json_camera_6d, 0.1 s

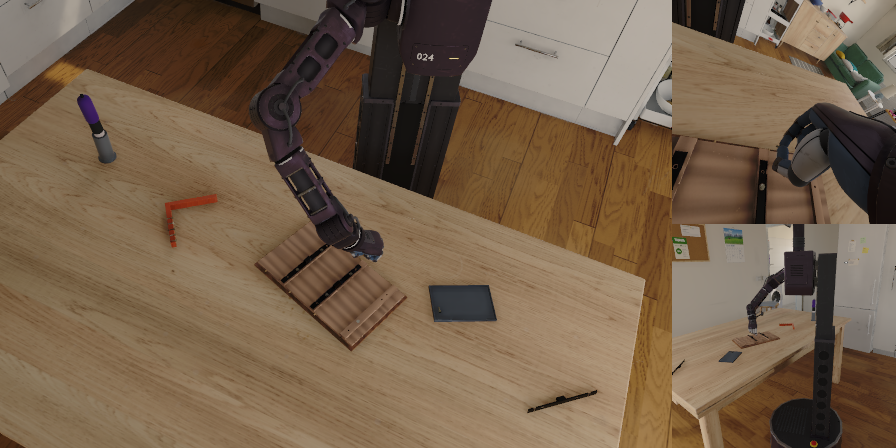R 64 73 1399, -11 57 82, 94 -22 28, 0, tips 15 34 90, 16 45 91, 6 38 53, -8 36 47, -18 35 43. Base. Camera 1208, 6 -62 -79
{"arm": {"position": [0.064, 0.073, 1.399], "rotation": [-0.337, -0.795, 0.505, 0.935, -0.220, 0.277], "gripper": 0.000, "thumb": [0.015, 0.034, 0.090], "index": [0.016, 0.045, 0.091], "middle": [0.006, 0.038, 0.053], "ring": [-0.008, 0.036, 0.047], "little": [-0.018, 0.035, 0.043]}, "base": [0.000, 0.000, 0.000]}

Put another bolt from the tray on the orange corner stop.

{"arm": {"position": [0.037, 0.066, 1.403], "rotation": [-0.411, -0.784, 0.465, 0.902, -0.277, 0.330], "gripper": 0.000, "thumb": [0.015, 0.036, 0.089], "index": [0.017, 0.040, 0.088], "middle": [0.006, 0.038, 0.053], "ring": [-0.008, 0.036, 0.047], "little": [-0.018, 0.035, 0.043]}, "base": [0.000, 0.000, 0.000]}
